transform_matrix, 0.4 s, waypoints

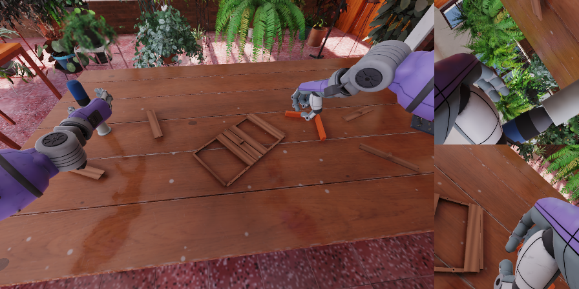R 571 -297 133, 0 0 -100, 98 21 0, 5, tips 17 33 107, 18 61 108, 7 44 74, -10 40 66. L 651 357 154, 75 66 -6, -66 75 4, 69, tips 15 -5 124, 21 -89 125, 4 -89 125, -12 -90 122. Base. Head -5 50. Camera 182 -6 480, 64 -5 -77, -8 -100 0
right matrix: -0.210 0.978 0.003 0.571 0.978 0.210 0.000 -0.297 -0.001 0.003 -1.000 0.133; gripper: 0.005; thumb: 0.017 0.033 0.107; index: 0.018 0.061 0.108; middle: 0.007 0.044 0.074; ring: -0.010 0.040 0.066
left matrix: -0.075 -0.657 0.750 0.651 -0.012 0.753 0.658 0.357 -0.997 0.040 -0.064 0.154; gripper: 0.069; thumb: 0.015 -0.005 0.124; index: 0.021 -0.089 0.125; middle: 0.004 -0.089 0.125; ring: -0.012 -0.090 0.122
base: 0.000 0.000 0.000
head: -0.084 0.873

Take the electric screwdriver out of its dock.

left matrix: -0.074 -0.658 0.749 0.633 -0.012 0.752 0.659 0.342 -0.997 0.040 -0.064 0.156; gripper: 0.070; thumb: 0.015 -0.004 0.124
head: -0.086 0.872
